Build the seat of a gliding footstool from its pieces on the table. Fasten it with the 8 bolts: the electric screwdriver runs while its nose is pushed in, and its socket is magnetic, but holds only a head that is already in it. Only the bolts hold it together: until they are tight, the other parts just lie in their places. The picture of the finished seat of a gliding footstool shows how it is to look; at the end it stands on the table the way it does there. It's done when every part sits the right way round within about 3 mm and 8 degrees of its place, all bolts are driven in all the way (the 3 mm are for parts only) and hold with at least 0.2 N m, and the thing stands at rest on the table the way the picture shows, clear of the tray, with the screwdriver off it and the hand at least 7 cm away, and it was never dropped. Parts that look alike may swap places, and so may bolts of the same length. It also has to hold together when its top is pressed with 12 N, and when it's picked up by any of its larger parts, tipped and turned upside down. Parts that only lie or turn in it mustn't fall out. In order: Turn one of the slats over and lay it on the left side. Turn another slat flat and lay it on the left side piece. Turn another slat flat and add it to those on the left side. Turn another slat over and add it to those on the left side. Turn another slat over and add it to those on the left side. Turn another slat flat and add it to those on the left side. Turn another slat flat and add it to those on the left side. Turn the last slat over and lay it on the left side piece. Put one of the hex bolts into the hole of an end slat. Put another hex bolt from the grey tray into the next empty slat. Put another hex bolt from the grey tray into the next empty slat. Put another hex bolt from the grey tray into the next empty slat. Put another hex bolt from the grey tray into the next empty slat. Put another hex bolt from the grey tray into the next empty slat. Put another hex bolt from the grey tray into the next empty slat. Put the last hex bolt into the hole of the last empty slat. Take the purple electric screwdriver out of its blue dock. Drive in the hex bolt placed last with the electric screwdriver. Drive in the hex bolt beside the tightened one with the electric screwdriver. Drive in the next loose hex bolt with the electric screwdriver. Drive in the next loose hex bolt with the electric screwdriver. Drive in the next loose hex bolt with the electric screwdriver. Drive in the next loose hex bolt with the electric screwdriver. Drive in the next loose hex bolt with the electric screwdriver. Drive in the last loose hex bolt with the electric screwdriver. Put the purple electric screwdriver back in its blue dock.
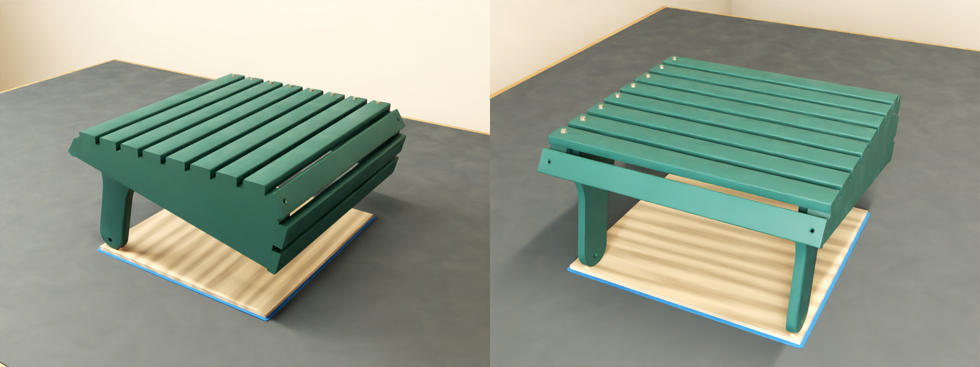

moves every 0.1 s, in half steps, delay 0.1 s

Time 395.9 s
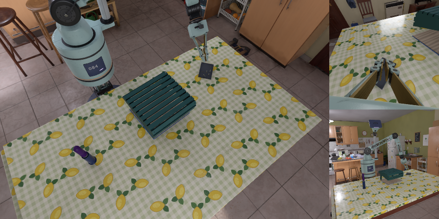C560 R576729491526567431404527490006e513562534

R493448491519558472500
R491450489517558472500
R486450484515558471500
R482452482513560471500
R480454482513560473500
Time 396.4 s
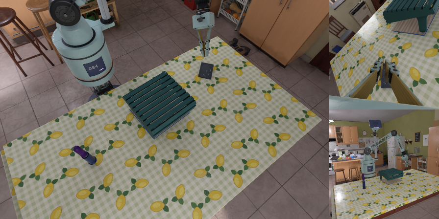C560 R573715487509573433425550544006e509550526

R474458477513558473500
R471464471511558473500
R467470470509560473500
R465474470509560473500
R463478468507560475500
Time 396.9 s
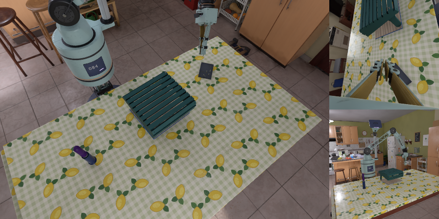C560 R564706479495580440475557578006e505540515

R463482466507560475500
R461490466507562475500
R457490465504562476500
R459494466504560476500
R459496466504560476500
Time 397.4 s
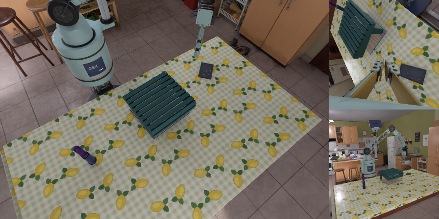C560 R553702470485585450536552578006e501532502

R460496464502562478500
R459500466502562478500
R461504466502562478500
R459498466502562480500
R459498466502560480500
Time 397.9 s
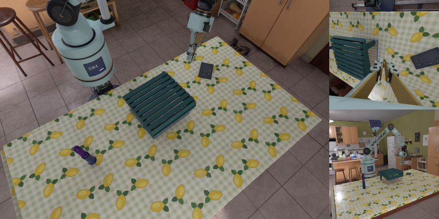C560 R541702461479590463583537542006e497526490

R459500466500560480500
R459498466500562480500
R459498466500562482500
R457498465500562482500
R457498469500562482500
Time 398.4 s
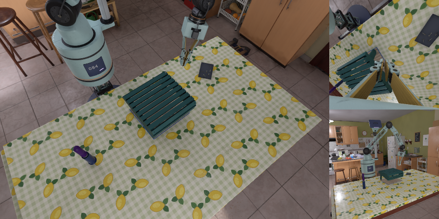C560 R530702452479594475597518487006e491519477

R455498467500562484500
R457500465499562486500
R456498463499562486500
R448498460499560486500
R444500460499550488500
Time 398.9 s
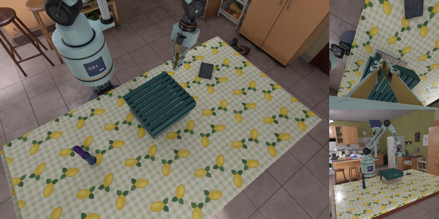C560 R517702443482597486575504434006e483513464

R448500460501534492500
R459504470500520496500
R476512481
R489514493
hold
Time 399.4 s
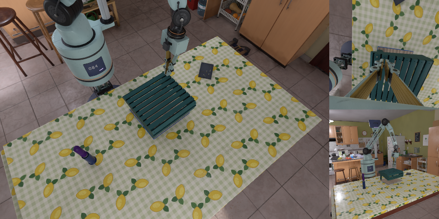C560 R508704436485598489562501422006e479511456

R498502500
R500500500
hold
hold
hold
hold
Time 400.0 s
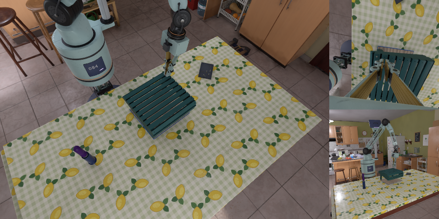C560 R508704436484598489562501422006e479512456

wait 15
R502502502
R511506509
R520510516
R522512516
R515512512
R507512507
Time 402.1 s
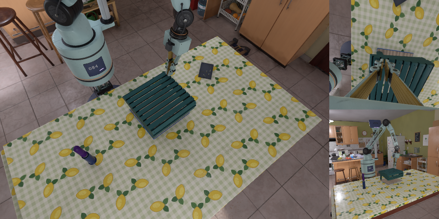C560 R512707439484598489562501422006e483514458

R504510504
R502506502
R500504500
R498504498
R496504496
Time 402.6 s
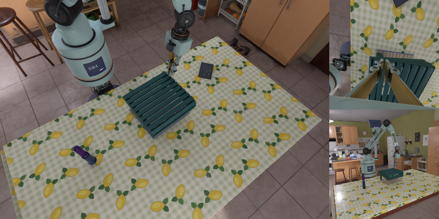C560 R512708439484598489562501422006e484515458

hold
R496504498
R498504500495500506500
R502502502489500513500
R504504502486500519500
